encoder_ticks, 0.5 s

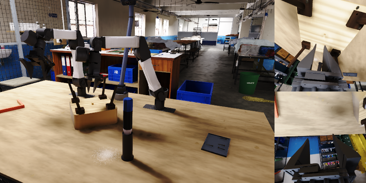R joints -4 -1 89 61 77 -20, 410 -299 973, 53 20 -83, -34 94 1, 74. L joints 43 24 66 81 100 90, 351 7 918, 23 2 -97, -72 67 -16, 24. Camera 1135 604 1220, -88 -37 -30, -39 92 2
2004,2032,3056,2740,2920,1824,74,2541,2323,2800,2966,3186,3076,24

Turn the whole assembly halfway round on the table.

2004,2032,3056,2740,2920,1824,74,2539,2369,2817,2969,3188,3083,24
